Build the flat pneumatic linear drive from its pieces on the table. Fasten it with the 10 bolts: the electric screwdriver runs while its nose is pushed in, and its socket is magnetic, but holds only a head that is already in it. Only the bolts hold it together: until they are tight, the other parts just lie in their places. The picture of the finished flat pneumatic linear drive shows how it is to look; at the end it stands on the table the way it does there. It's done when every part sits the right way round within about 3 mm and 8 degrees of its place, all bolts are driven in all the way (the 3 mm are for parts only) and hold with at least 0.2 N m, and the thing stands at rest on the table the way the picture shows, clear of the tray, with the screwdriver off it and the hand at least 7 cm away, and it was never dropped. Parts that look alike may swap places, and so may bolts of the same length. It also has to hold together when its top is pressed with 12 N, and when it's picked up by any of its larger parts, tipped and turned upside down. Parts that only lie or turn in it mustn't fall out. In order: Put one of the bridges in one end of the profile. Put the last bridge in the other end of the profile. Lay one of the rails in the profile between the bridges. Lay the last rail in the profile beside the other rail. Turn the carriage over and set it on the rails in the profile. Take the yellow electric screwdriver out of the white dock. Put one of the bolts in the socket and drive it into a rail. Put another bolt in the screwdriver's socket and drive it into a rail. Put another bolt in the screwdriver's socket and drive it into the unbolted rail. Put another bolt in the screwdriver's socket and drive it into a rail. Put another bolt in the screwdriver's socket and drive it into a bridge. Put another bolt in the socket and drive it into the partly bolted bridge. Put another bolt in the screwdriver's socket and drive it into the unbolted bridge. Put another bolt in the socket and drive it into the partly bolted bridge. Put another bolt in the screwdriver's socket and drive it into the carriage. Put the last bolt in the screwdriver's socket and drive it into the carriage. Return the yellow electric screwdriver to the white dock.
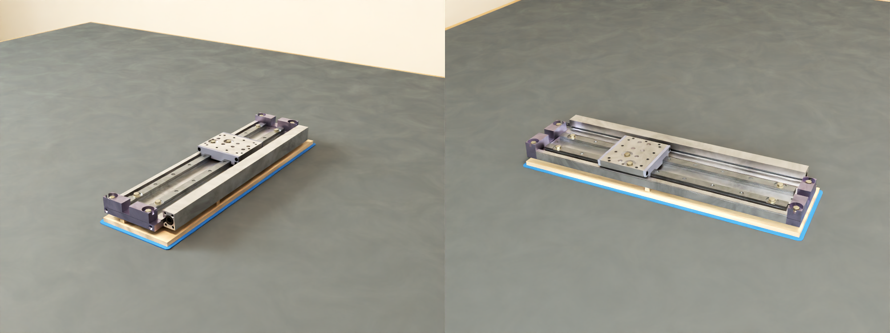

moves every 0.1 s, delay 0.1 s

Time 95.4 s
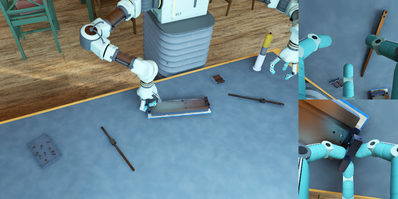C547 R497738466500600499401500489016t500488632i515509631m484509631e437657494 L665711497500600500535500406059t500538646i533481647m468481647e676654567

R462488500t500504497
R450494500
R444498500
R445502500
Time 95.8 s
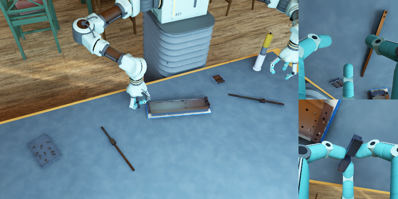C547 R483735466500600499401500489016t500488632i515509631m484509631e428654501 L665711497500600500535500406059t500538646i533481647m468481647e676654567

R455507500t500504498
R467513500
R481517499
R491517499
